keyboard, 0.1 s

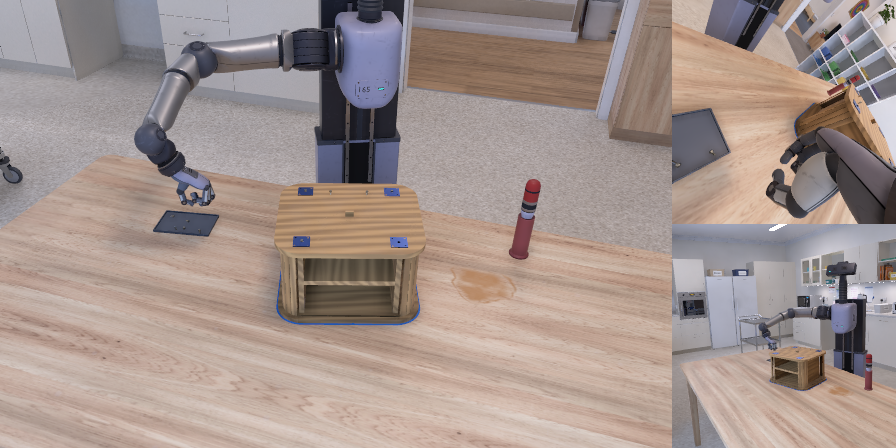R -328 794 1247, -10 99 -5, 99 11 13, 3, tips 14 28 91, 15 51 92, 5 37 62, -8 34 55. Base. Camera 912, 0 56 83, 100 -1 0

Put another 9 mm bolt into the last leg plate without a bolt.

> a9 f17 w10 q2 x1
